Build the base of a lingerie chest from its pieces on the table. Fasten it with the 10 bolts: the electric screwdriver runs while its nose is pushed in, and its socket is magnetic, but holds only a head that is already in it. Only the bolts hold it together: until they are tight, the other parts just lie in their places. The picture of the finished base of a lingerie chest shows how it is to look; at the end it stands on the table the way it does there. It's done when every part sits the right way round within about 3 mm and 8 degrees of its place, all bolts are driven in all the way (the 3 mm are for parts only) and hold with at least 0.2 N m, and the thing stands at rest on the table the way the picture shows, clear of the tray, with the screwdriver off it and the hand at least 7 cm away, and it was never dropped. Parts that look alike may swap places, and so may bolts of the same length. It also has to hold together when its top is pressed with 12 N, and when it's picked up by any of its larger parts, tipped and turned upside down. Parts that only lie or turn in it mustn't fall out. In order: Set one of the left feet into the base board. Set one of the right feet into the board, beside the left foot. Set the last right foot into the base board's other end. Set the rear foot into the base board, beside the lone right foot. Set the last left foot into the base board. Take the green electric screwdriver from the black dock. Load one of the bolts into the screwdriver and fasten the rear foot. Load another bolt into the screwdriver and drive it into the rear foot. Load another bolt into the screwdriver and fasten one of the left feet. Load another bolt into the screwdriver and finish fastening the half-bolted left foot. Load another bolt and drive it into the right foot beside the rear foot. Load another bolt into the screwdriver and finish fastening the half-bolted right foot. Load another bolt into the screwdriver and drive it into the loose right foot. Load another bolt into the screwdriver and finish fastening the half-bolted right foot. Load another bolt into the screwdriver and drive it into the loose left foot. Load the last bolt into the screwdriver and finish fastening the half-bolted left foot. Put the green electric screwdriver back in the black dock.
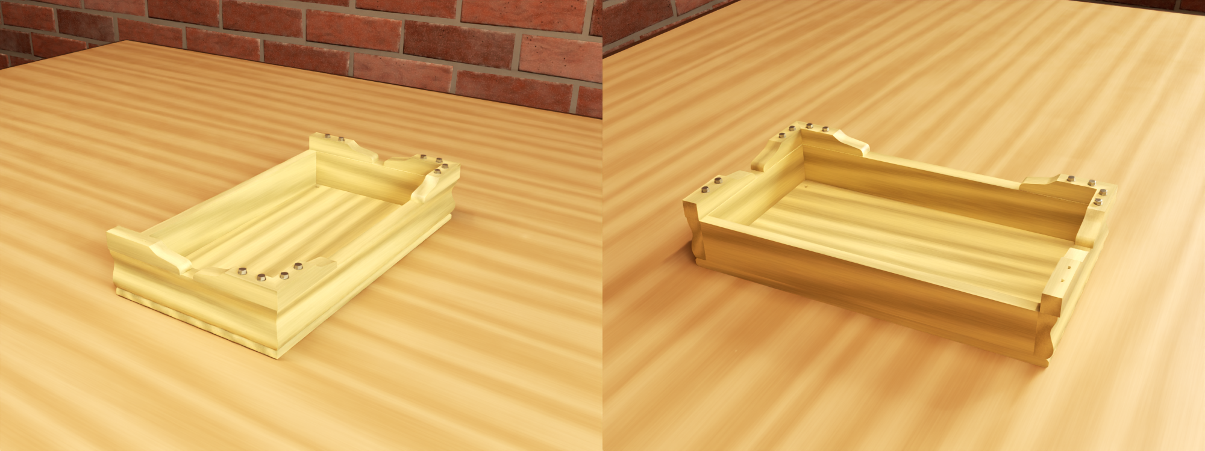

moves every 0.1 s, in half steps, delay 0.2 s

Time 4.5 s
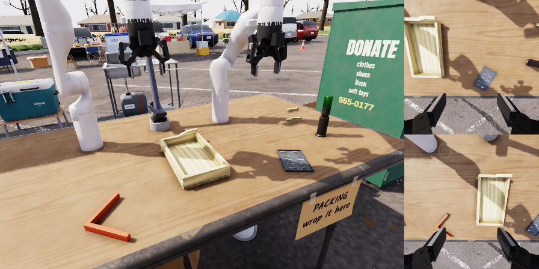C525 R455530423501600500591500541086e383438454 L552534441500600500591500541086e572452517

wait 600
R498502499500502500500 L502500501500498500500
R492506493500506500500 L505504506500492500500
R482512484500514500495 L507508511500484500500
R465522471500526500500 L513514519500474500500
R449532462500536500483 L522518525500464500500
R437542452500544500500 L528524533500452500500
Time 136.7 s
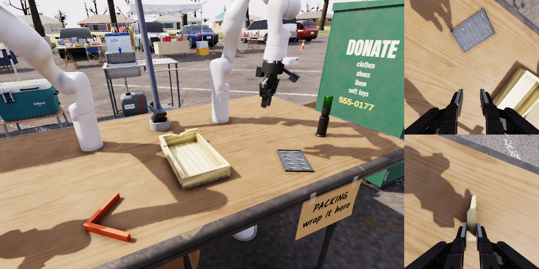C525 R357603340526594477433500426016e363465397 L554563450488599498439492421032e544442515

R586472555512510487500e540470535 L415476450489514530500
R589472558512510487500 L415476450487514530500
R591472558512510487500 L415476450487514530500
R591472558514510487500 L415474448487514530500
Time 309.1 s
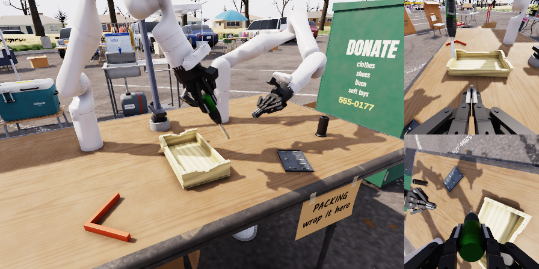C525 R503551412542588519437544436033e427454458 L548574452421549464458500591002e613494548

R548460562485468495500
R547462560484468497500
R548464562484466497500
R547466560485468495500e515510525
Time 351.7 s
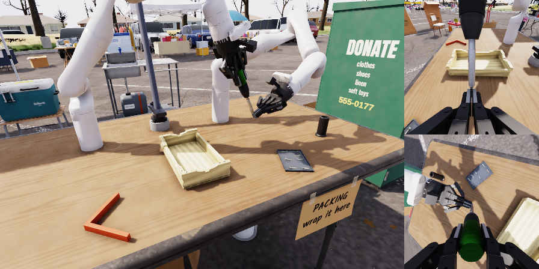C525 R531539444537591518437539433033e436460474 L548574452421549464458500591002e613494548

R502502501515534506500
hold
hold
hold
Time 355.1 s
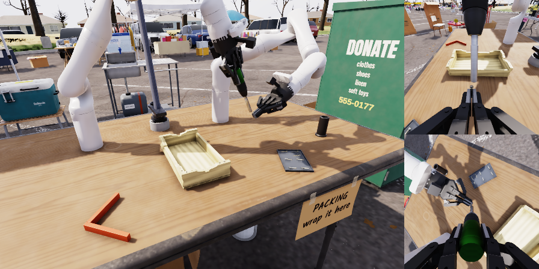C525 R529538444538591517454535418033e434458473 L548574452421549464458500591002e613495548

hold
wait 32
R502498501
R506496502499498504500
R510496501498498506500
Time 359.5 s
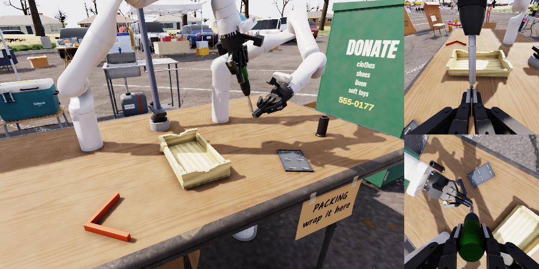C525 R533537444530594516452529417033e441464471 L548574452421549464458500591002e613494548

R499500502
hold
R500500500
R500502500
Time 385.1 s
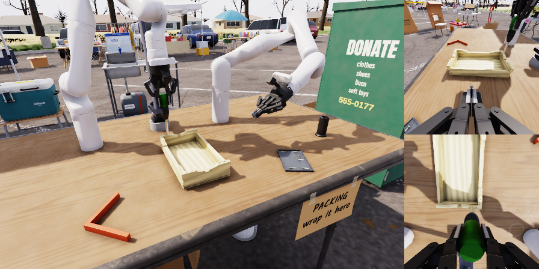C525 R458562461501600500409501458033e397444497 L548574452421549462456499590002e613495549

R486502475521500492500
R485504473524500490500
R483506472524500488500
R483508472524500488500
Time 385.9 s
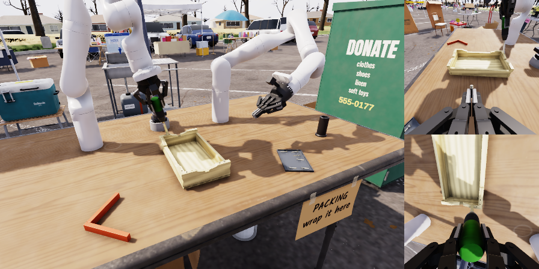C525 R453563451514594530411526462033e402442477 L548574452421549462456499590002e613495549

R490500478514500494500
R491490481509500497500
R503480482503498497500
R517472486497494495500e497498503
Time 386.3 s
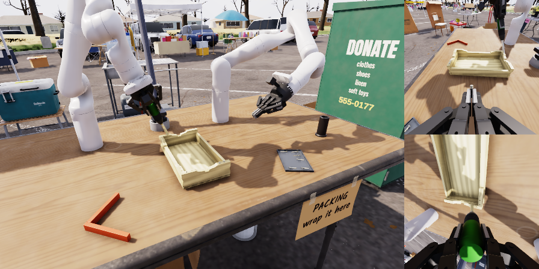C525 R451565446521588543413537467033e411445468 L548574452421549462456499590002e613495549

R539464489492488491500
R557464492489482486500
R574464495486478483500
R588464499482474482500
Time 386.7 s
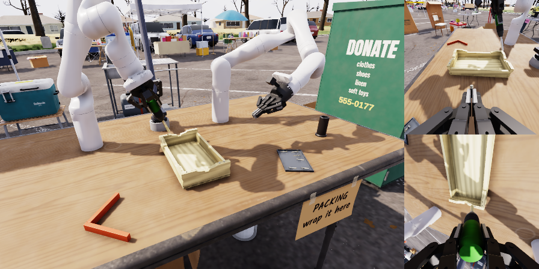C525 R453560444522587544415540464033e411445468 L548574452421549462456499590002e613495549

R594464501480472482500e511506518
R594466499482472482500
R593466496482474482500
R594464499480474482500
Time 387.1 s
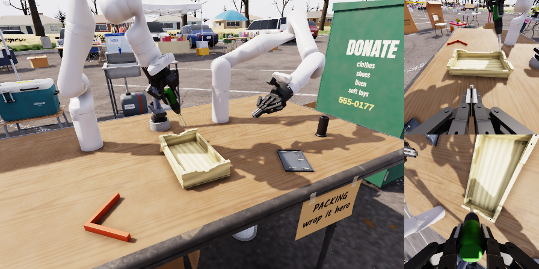C525 R472552443525589537430544443033e411445471 L548574452421549462456499590002e613495549

R594466499480474482500
R594466499480472482500e531516509
R593466496480472484500
R592464500480472484500
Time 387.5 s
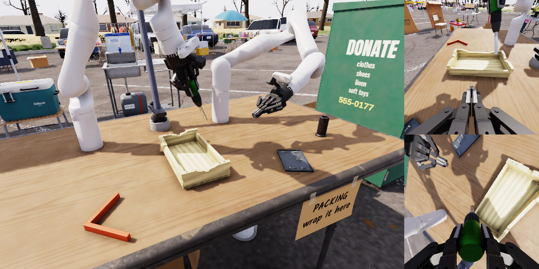C525 R491545443530591530449542425033e417447472 L548574452421549462456499590002e613495549

R592464498479474486500
R588464497479474486500
R579474500483476489500e539526501
R569484499484480489500
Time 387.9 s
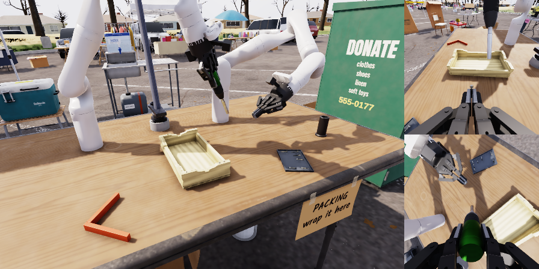C525 R511538443534591523470534411033e424452473 L548574452421549462456499590002e613495549

R552498501490488491500
R535508502493494494500
R518512501
R512512503
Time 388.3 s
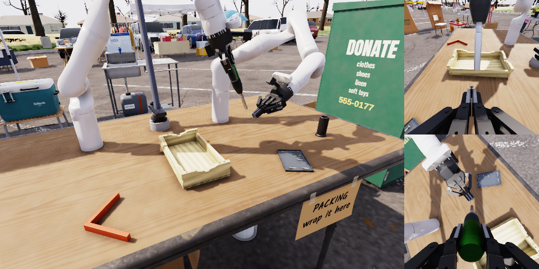C525 R526535443537591518486525404033e432457473 L548574452421549462456499590002e613495549

R506508502
R501506502
hold
R500498500501498498500
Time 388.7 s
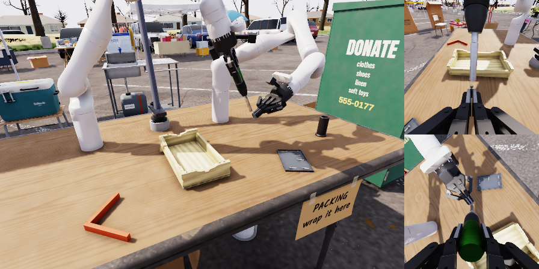C525 R529537444538591518487524404033e434459474 L548574452421549462456499590002e613495549

hold
R499498498
hold
hold
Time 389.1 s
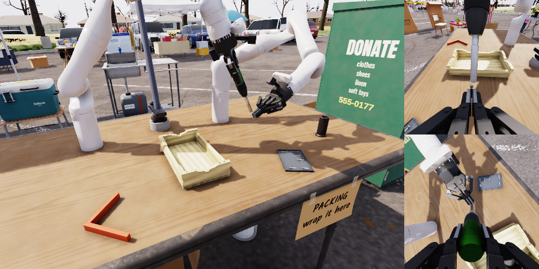C525 R529538444538591518488524404033e434459473 L548574452421549462456499590002e613495549

hold
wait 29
R502500501
R508502500
R510502501
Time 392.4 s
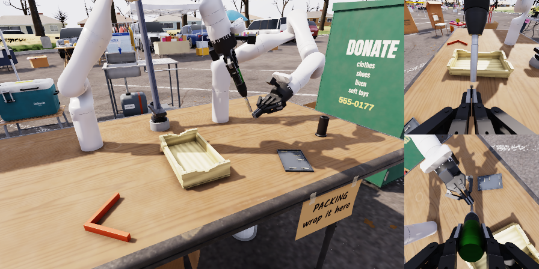C525 R529538444538591518488524404033e434458473 L548574452421549462456499590002e613495549

R506502500
hold
hold
R500500500
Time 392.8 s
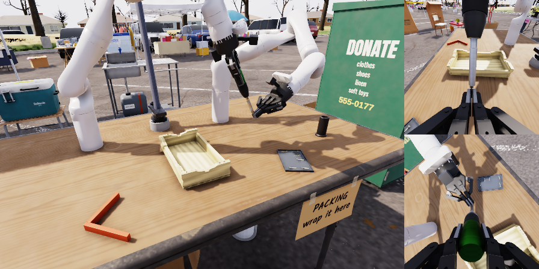C525 R530539444538591518488524404033e435459473 L548574452421549462456499590002e613495549

R502502501
R502504501
hold
R500502500506512502500
R500500500513530506500
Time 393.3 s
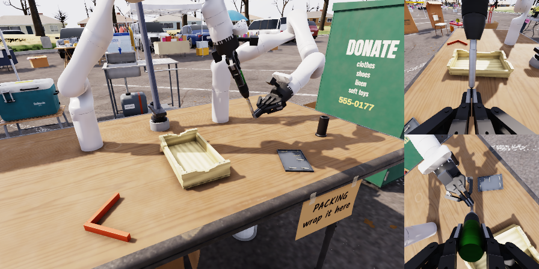C525 R531539444538591518488524404033e435460473 L548574452421549462456499590002e613495549

R501502502519544508500e513512519
R501502502522550511500 L500498500
R500500500522550511500
R500498500522550509500
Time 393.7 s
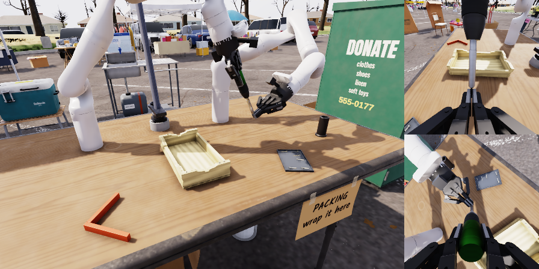C525 R531539444538590518474530408033e436461475 L548574452421549462456499590002e613495549

R500500500522550509500
R500500500522548509500e509508513
R500500500522548511500
R499498502520546510500
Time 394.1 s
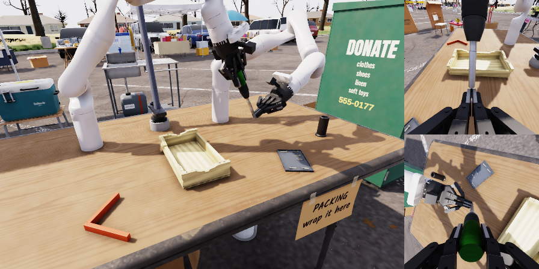C525 R531540444539590519441540430033e437462477 L548574452421549462456499590002e613495549

R499498502513530506500
R500500500506512502500
R500500500
hold
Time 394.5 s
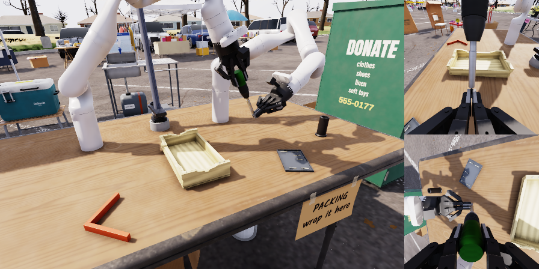C525 R531540444539590518418543462033e439463479 L548574452421549462456499590002e613495549

hold
hold
hold
hold
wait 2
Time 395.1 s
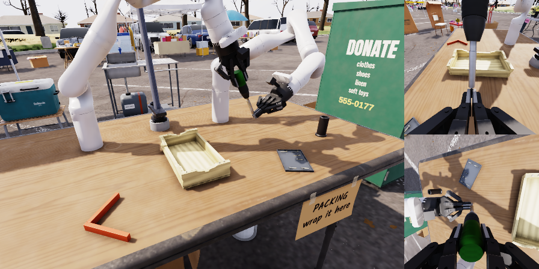C525 R531540444539590519418543463033e439463479 L548574452421549462456499590002e613495549

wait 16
L500500500500500500514
L500500500500500500503
hold
R498498499 L502498501
R493496494 L506496502
R481496492 L512498501501500496500
R466498494499500502500 L521500500500502492500
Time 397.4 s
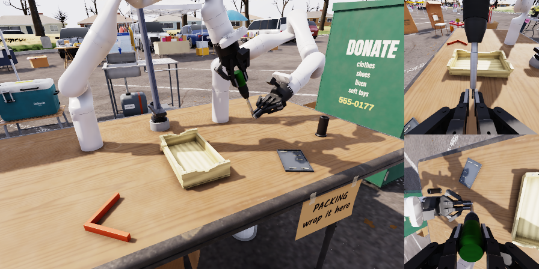C525 R531540444539590519418543463033e439463479 L548574452421549462456499590008e613495549

R447502503496500505500 L531508493499504483500
R432504511495500509500 L541516483500508473500
R417506519494500513500e456472535 L546526472501512463500
R406510522493500517500 L553536463503514455500
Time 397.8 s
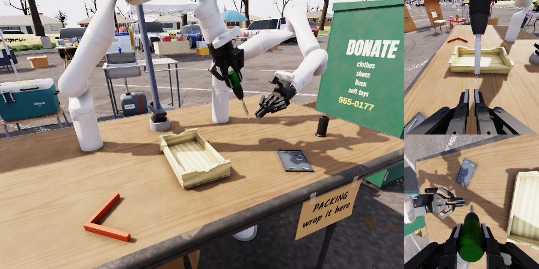C525 R524540443537591518417542463033e435460480 L552574452424554463457502590008e612492549

R400512529493500517500 L556540460504516451500
R396512526492500519500 L554540458505518449500
R396512528494500519500e444476534 L554542460507520448500
R398512528494500519500 L554542460509522448500
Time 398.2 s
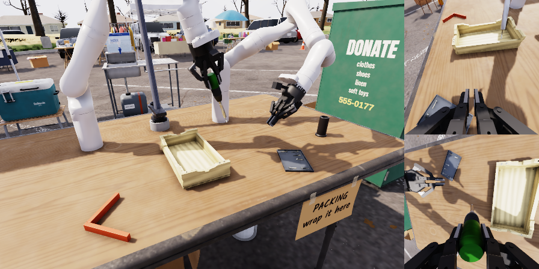C525 R505542448529595514413532461033e423453488 L563581445440575471469511594008e606481535

R398514528492500519500 L556540458508524450500
R398512526492500519500 L558540459510524451500
R398512526492500519500 L556540460512522453500
R398510526494500519500e437482515 L549538462512522458500
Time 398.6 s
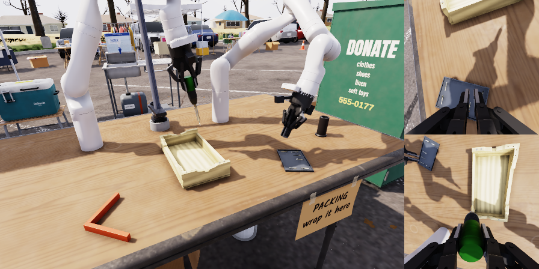C525 R483545453517598509410519460033e409447493 L575590437466593484489513598008e597474515

R409514525495500517500 L540538470513518464500
R425518520494500513500 L529538479510512474500
R448522514495500511500 L516536488507508483500
R468522509498500508500 L507532498
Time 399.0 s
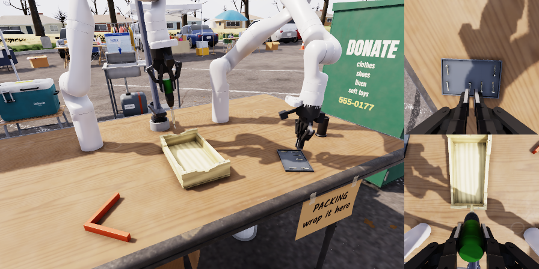C525 R463548458505600504409506460033e395443495 L586598429493600495507505600008e588473496

R484520504 L501522498
R494516500 L501516502
R498510499 L498510501
R500506500
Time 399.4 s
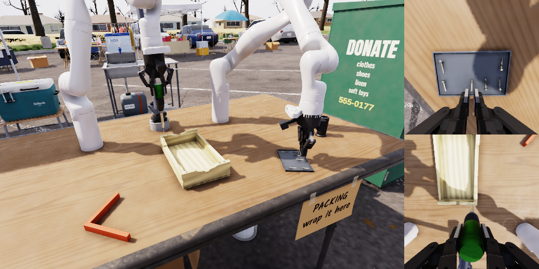C525 R455553460500600502409501459033e391442496 L588604427500600499511501599008e586475489

R502502501
hold
hold
hold
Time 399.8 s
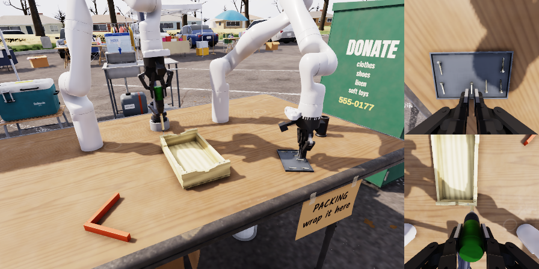C525 R454555460500600502409501459033e392443497 L588606427500600499511501599008e586476489

hold
hold
hold
hold
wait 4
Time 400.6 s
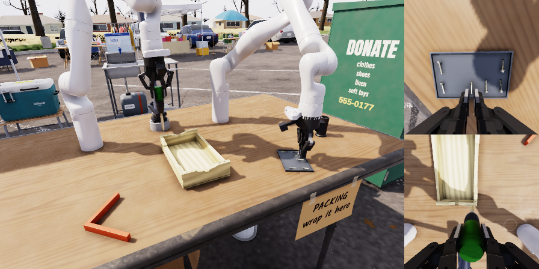C525 R454555460500600502409501459033e392443497 L588605427500600499511501599008e586476489

hold
hold
hold
hold
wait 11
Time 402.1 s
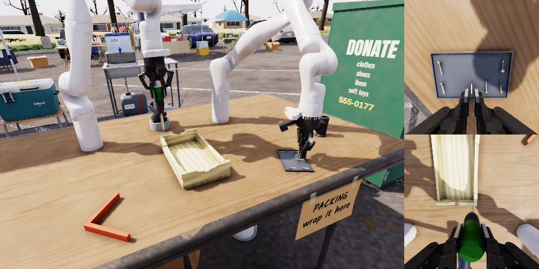C525 R454555460500600502409501459033e392443497 L588605427500600499511501599008e586476489

hold
hold
hold
hold
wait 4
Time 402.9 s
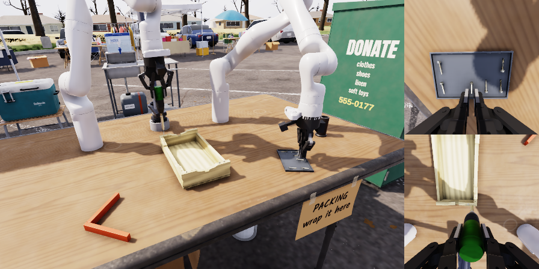C525 R454555460500600502409501459033e392443497 L588605427500600499511501599008e586476489

hold
hold
hold
hold
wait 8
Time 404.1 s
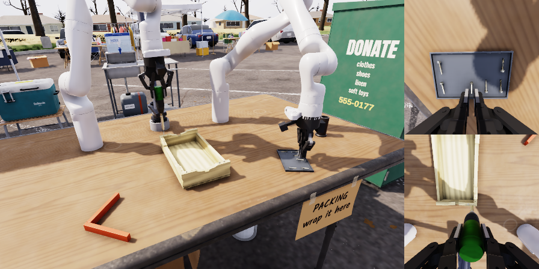C525 R454555460500600502409501459033e392443497 L588605427500600499511501599008e586476489

hold
hold
hold
hold
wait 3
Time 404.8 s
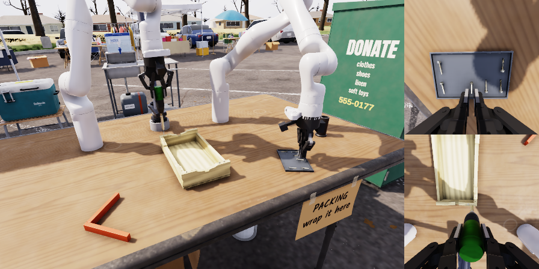C525 R454555460500600502409501459033e392443497 L588605427500600499511501599008e586476489

hold
hold
hold
hold
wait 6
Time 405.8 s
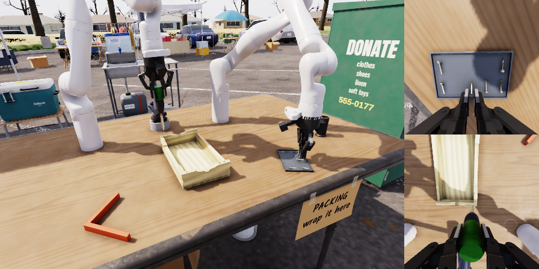C525 R454555460500600502409501459033e392443497 L588605427500600499511501599008e586476489

hold
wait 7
R500500500
R498502499 L500504500
R499504498 L501508498501500498500
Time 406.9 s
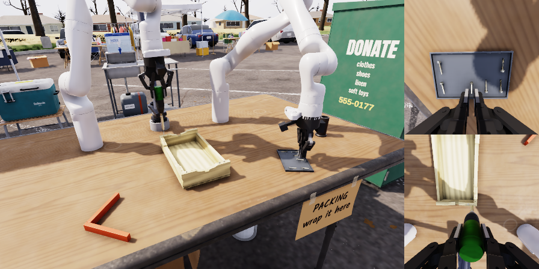C525 R454555460500600502409501459033e392443497 L588605427500600499511501599008e586476489

L500512500502500499500
R500500500 L498512499
R499500502 L502512501
L498510499
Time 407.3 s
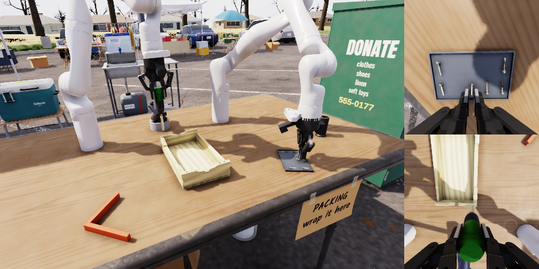C525 R454556460500600502409501459033e393443497 L588607427501600499511501599008e586477488

R500502500 L500506500
R500502500 L500504500
hold
R500500500
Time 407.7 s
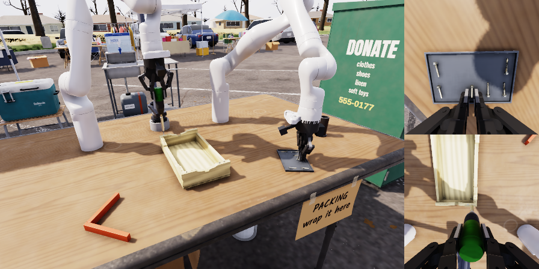C525 R454556460500600502409501459033e393443497 L588609427501600500511500599008e587478487

L499502502500500500495
hold
hold
L500502500
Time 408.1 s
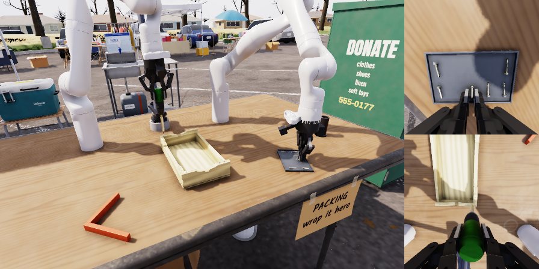C525 R454557460500600502409501459033e393443497 L588609427501600500511500599008e587478487

hold
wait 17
R500500500 L500498500
R500504500 L500492500
R498508499 L500482500
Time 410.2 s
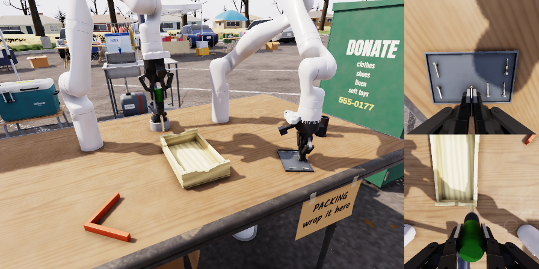C525 R454557460500600502409501459033e393443497 L588609427501600500511500599002e587478487

R501512498 L498470499499500502500
R501514498 L493462504498498506500
R498514499 L485458510495494511500
R498512501 L474462517492490519500
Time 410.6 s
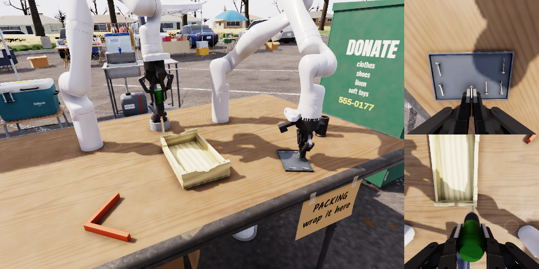C525 R454558460500600502409501459033e394443497 L587606428500600500511500599002e586476488

R498510501 L467468521490486526500
R495512503499500502500 L462470524489484530500
L457472527490484533500
R496508501 L455470526490484535500
